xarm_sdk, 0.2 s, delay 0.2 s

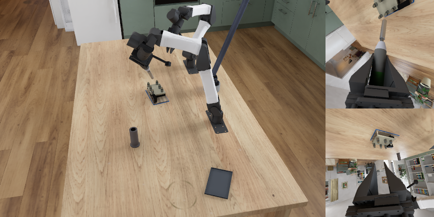R 227 -162 201, 53 52 -67, -71 70 -1, 22. L 399 103 272, 23 -68 -70, 55 68 -48, 32. Camera 510 1535 1064, -11 -79 -60, -99 16 -4
right.set_servo_cartesian([226.5, -162.4, 201.3, -179.3, 47.8, -134.3])
right.set_gripper_position(254)
left.set_servo_cartesian([398.9, 102.5, 271.6, -145.2, 32.1, 161.5])
left.set_gripper_position(359)

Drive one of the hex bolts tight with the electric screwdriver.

left.set_servo_cartesian([390.3, 93.0, 273.8, -143.9, 32.3, 160.1])
left.set_gripper_position(303)
